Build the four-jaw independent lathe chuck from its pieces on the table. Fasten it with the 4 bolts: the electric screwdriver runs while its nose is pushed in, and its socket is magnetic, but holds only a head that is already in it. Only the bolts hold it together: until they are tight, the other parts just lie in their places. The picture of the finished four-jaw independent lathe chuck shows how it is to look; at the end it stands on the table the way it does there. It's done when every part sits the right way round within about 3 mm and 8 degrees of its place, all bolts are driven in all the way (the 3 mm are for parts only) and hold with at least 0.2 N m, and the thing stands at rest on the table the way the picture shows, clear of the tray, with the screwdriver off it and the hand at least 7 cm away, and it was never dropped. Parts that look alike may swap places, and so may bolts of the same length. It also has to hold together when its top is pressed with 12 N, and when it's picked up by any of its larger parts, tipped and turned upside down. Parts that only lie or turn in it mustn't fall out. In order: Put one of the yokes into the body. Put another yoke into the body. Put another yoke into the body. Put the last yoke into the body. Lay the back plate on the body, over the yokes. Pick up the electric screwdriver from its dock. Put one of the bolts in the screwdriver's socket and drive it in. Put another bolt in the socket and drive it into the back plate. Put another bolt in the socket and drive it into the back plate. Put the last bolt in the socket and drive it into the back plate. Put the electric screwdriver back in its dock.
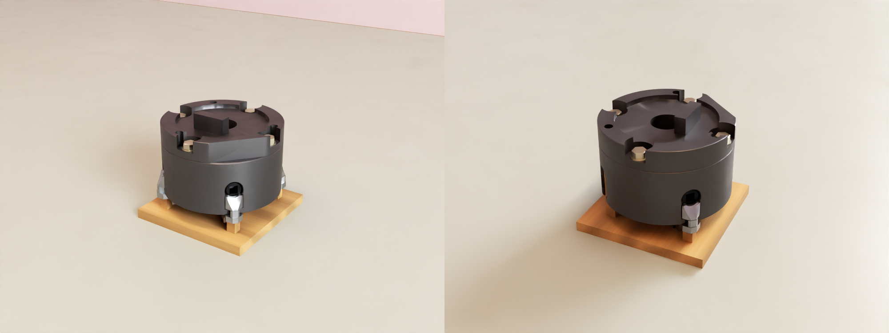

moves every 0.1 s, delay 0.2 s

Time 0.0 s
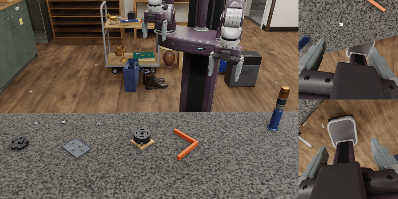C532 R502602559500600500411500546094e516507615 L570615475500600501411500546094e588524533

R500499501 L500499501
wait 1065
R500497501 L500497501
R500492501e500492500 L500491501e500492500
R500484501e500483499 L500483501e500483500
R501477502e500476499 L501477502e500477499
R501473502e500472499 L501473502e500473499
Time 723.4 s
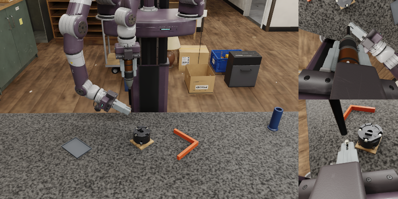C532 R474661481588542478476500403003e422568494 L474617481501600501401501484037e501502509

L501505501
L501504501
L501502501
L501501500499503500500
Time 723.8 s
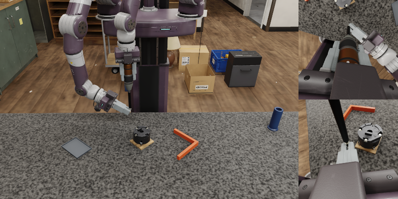C532 R474661481588542478476500403003e422568494 L474620481500600501401501484037e500504508

L502500501499515501500
L502500501500527501500
L501500502500533500500
L501500502499534500500
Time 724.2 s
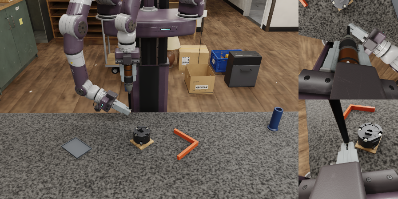C532 R474661481588543478476500403003e422568494 L474621481500600501400500506037e500504508

L500500502499534500500
L500500501500534500500
L501501500500534501500
R501497501 L502501500500534501500
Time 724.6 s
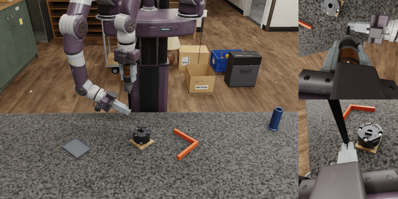C532 R474661481588543478476500403002e422568494 L474621481501600501417500556037e499505508

L502500501500534500500
L501500501499534500500
L501501502500534500500
L501500502500534500500
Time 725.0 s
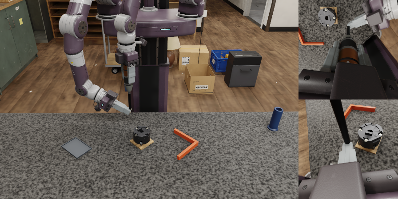C532 R474661481588543478476500403001e422568494 L474621481501600500456500590037e500505508

L501500502500534500500
L501500501500532501500
L501501501500519501500
L501500501500506501500
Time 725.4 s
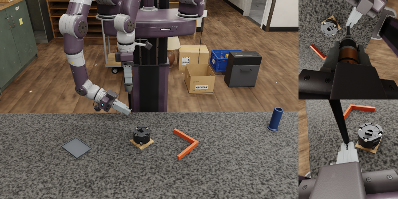C532 R474661481588543478476500403003e422568494 L474621481501600500505500600037e499505508

hold
hold
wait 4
L501498502
L501497502
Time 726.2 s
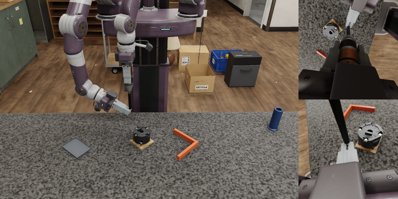C532 R474661481588543478476500403003e422568494 L474621481501600500511500599037e499505508

L501497501
hold
hold
hold
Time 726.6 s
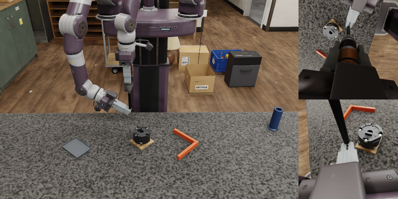C532 R474661481588542478476500403003e422568494 L474620481501600500511500599037e500504508

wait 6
L501497502
hold
hold
L501499501
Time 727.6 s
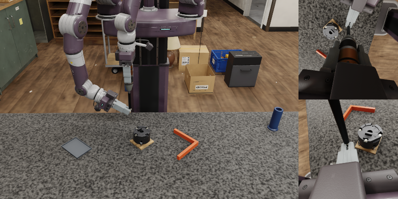C532 R474661481588542478476500403003e422568494 L474620481501600500511500599037e500504508

L501500500
L501500500500496500500
L502500501500483500500
L502500502500471500500
L501500503500466500500
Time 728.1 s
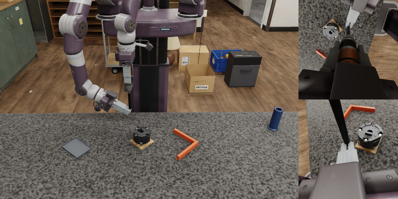C532 R474661481588543478476500403003e422568494 L474621481501600500505499600037e500504508

L500500503500466500500
L500500502500466500500
L500500501500466500500
L501500500500466501500
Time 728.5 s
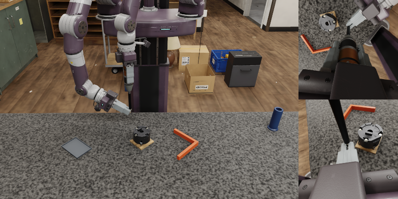C532 R474661481588543478476500403003e422568494 L474621481501600500455500589037e499505508

L502500500500466501500
R501498501 L501500501500466501500
L501501502500466501500
L500501502500466501500
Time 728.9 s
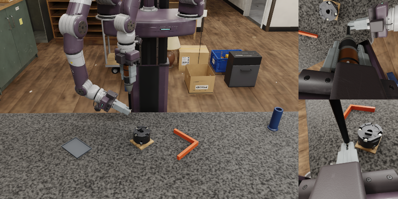C532 R474661481588543478476500403003e422568494 L474621481501600501416501555037e500505508

L500500502500466501500
L500500502500466501500
R501499501 L501499501500470501500
L500499501500483501500
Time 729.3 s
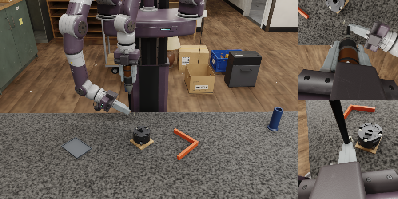C532 R473661481588543478476500403000e422568494 L474621481501600501400501506037e499505508

L501498501500509500500
hold
hold
hold
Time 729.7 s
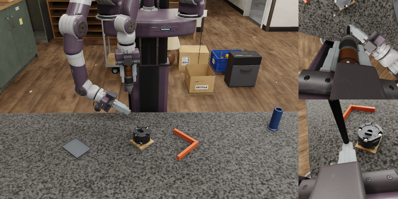C532 R473661481588543478476500403000e422568494 L474621481501600501400501496037e499505508

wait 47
R501499501500500500514
R501499501500500500513
hold
hold
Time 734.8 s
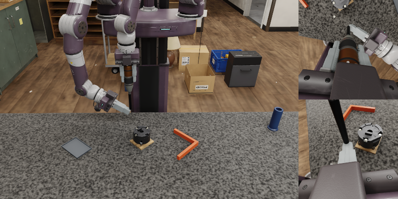C532 R473661481588542478476500403014e422568494 L474621481501600501400501497037e499505508

R500499501
R498498501 L502498501
R495496500500501501500 L503498501
R490494497500503501500 L504498499
R485494492500506502500 L506499496
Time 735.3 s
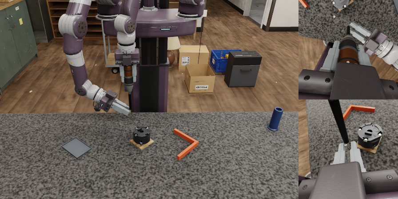C532 R473661481588543478475500403013e421567494 L475621481501600501400501497037e500505508

R482494487501510504500 L509499493
R479494483502513506523 L511500489
R476495481503515508500 L514501484
R474497479505517511500 L516501480
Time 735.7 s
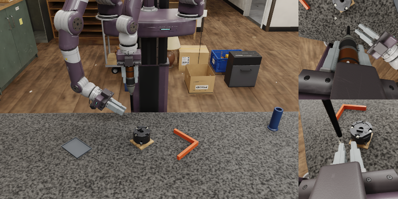C532 R465658476582547468464500407014e417561495 L477622478501600501400501497037e502506505

R474499480508518514500 L516501476
R474500484510519515500 L518503475
R474500491513520515500 L518503475
R473500496515520515500 L517503477
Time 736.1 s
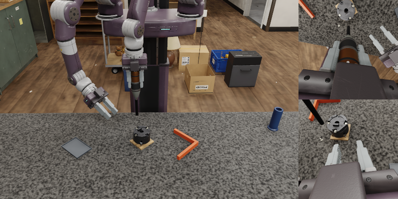C532 R453658467562563454441499419036e418551495 L484623469501600502400501497037e506509499

R473499502516520516500 L515504480
R474499508517521515500 L513505483
R476500514519522514500 L510505488
R480500520520522512500 L506504492
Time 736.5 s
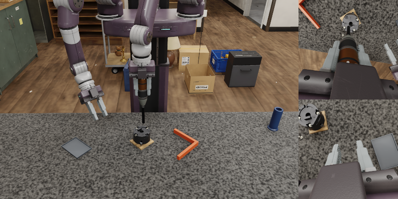C532 R441658466532584457420499440036e424539494 L491626459501600502400501497037e510513494

R486498524521523510500 L504504496
R493498525520522507500 L502503499
R501498524518520503500 L501501501
R505498521515518501500 L501499501
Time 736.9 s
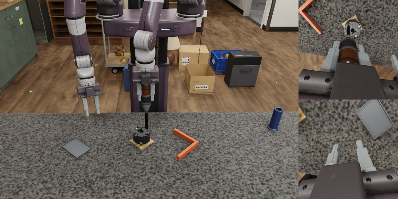C532 R433658475506597478404499470036e432532494 L493629455501600501400501497037e511516492

R505498517512514500500
R504499513508510500500
R501499508505505501500
R500499505503502502500
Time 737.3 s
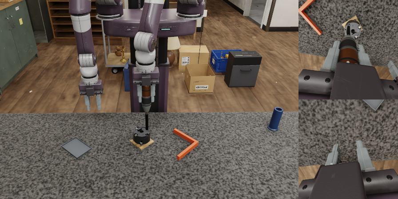C532 R434657483501600497400501495036e435530491 L493630455501600501400501497037e511516492

hold
hold
hold
hold
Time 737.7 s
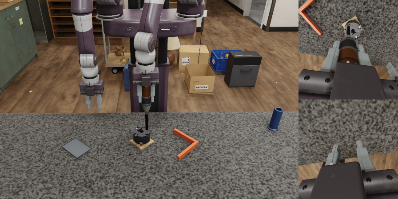C532 R434657484500600501400500498036e436531494 L493629455501600501400501497037e511516492

hold
hold
hold
hold
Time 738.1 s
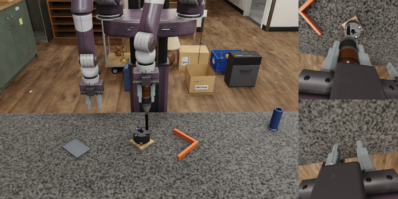C532 R434657484500600501400500498036e436531494 L493629455501600501400501497037e511516492

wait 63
L500499501
L500502500
L500505500500500501500
L501506501
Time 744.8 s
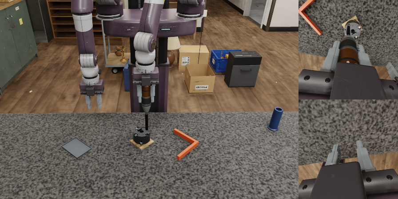C532 R434657484500600501400500498036e436531494 L493630455501600501400501497037e511517491

L501506502
L501504501
L501502501
L501501501
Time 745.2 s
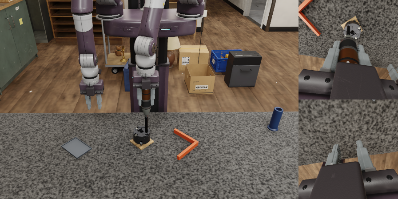C532 R434657484500600501400500498036e436531494 L493634455500600501400500497037e511519490

L501500501
L501499501
hold
L501499502
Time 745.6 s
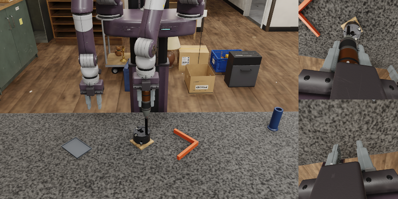C532 R434657484500600501400500498036e436531494 L493635455500600501400500497037e511520490

hold
hold
L500498501
L500499501
hold
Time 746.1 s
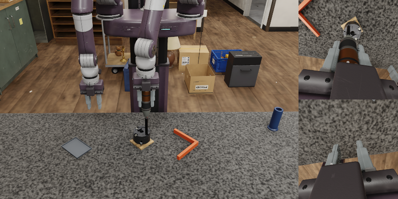C532 R434657484500600501400500498036e436531494 L493635455500600501400500497037e511520490

hold
L501498501
hold
hold
L501498501
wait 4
L501499501
L501500501
L501502502
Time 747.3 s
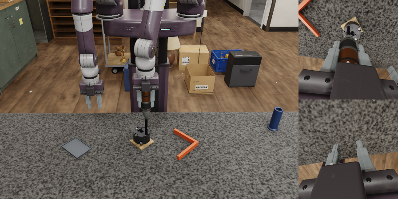C532 R434657484500600501400500498036e436531494 L493635455500600501400500497037e511521490

L501503502
L501504501
L501503501
L501505501
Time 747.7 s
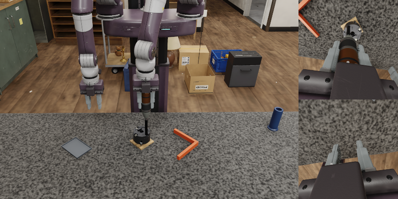C532 R434657484500600501400500498036e436531494 L493637455500600502400500497037e510522490

L502505501
L502505501
L501505501
L500504502
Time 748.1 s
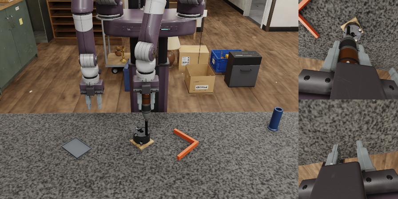C532 R434657484500600501400500498036e436531494 L493638455501600501400501497037e510524489

L501504503
hold
hold
hold
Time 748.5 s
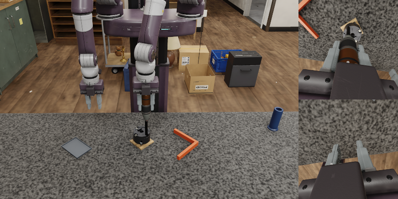C532 R434657484500600501400500498036e436531494 L493639455500600501400500497037e510524489

hold
hold
hold
hold
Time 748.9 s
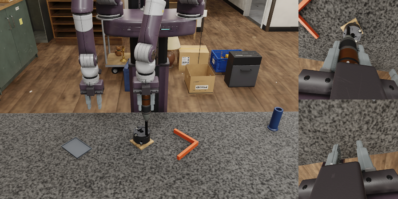C532 R434657484500600501400500498036e436531494 L493639455500600501400500497037e510524489

L500504502
hold
hold
hold
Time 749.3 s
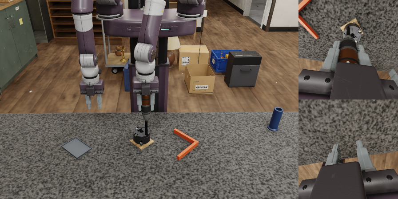C532 R434657484500600501400500498036e436531494 L493639455501600501400501497037e510524489

hold
hold
hold
hold
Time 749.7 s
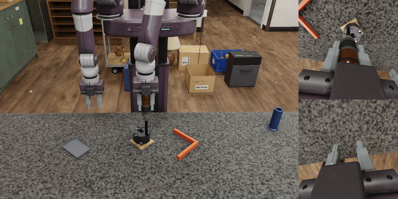C532 R434657484500600501400500498036e436531494 L493639455501600501400501497037e510524489

hold
hold
hold
hold
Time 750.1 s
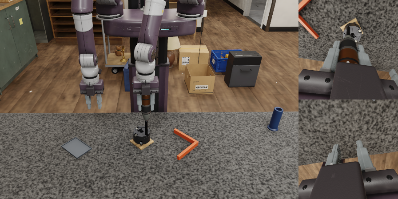C532 R434657484500600501400500498036e436531494 L493639455501600501400501497037e510524489

L501504503
hold
L501503502
hold
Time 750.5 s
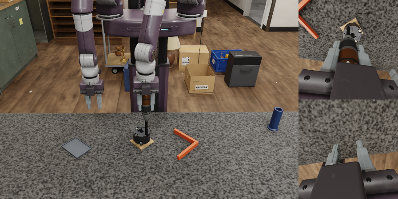C532 R434657484500600501400500498036e436531494 L493639455500600501400500497037e510524489

hold
hold
hold
hold
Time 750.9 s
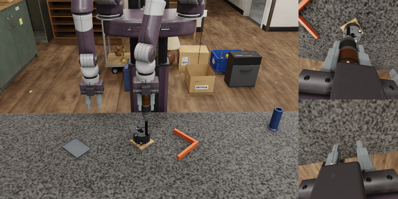C532 R434657484500600501400500498036e436531494 L493639455501600501400501497037e510524489

hold
hold
hold
hold
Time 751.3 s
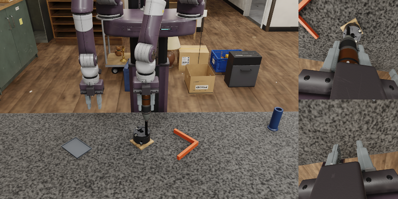C532 R434657484500600501400500498036e436531494 L493639455501600501400501497037e510524489

hold
hold
hold
hold
